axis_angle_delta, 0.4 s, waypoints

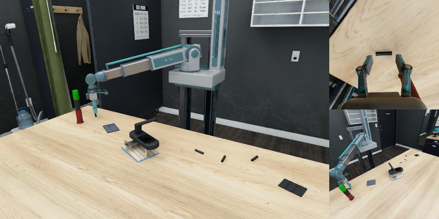R 571 -495 807, 0 0 -100, 60 80 0, 60. Base. Camera 1584 741 1378, -79 -50 -35, -53 85 -2

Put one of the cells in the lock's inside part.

position: 0.0 -0.1 -2.5
base: 0.0 0.0 0.0
